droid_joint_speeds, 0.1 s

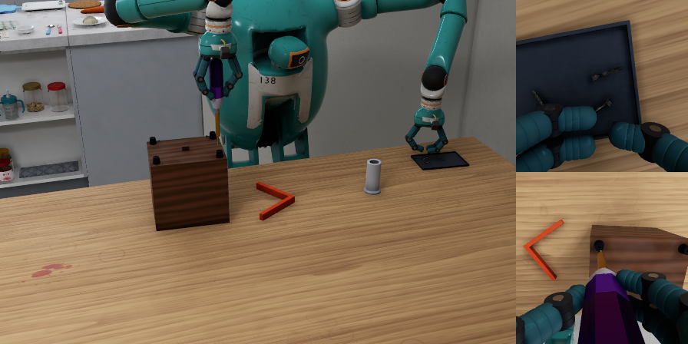R joints 99 69 -66 93 -76 105 -44, 465 -259 1115, -3 -4 -100, 4 -100 4, 21, tips 0 -18 145, 12 19 146, -12 20 146. L joints 70 96 -103 121 -103 46 -64, 284 414 787, 0 -2 -100, -31 -95 2, 8, tips 0 13 129, 12 -12 130, -12 -12 130. Torso joints 483. Base. Camera 1937 -558 1650, -86 23 -45, 26 96 -1

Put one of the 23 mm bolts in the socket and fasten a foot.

[0.00, 0.00, 0.00, 0.00, 0.00, 0.00, 0.00, 0.95, 0.000, 0.000, 0.000, 0.000, 0.000, 0.000, 0.000, 0.000, 0.000, -0.08, -0.06, -0.02, -0.04, -0.13, -0.07, 0.10, 0.94, 0.000, 0.000, 0.000, 0.000, 0.000, 0.000, 0.000, 0.000, 0.000, 0.000, 0.000, 0.000, 0.00]
